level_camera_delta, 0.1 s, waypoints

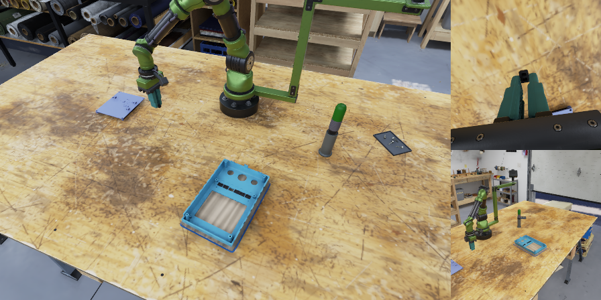R -283 635 885, 0 100 0, -54 0 -84, 12. Camera 1481, -1 72 70, 100 2 0

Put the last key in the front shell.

R530499434500445500496
